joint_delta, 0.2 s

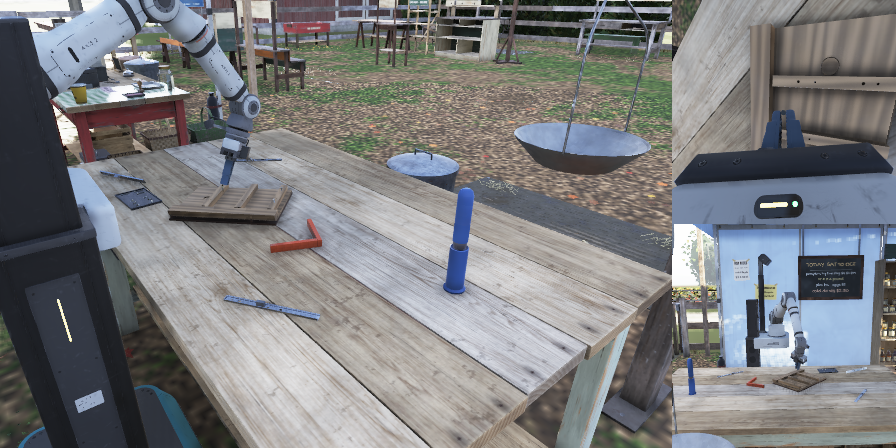R joints 73 58 86 3 60 -128, 221 -491 95, -7 41 -91, 78 -54 -30, 6. Torso joints 585. Base. Camera -1012 9 578, 73 -53 -44, -59 -81 0

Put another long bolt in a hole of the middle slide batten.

R551501503576462405494 B500500500
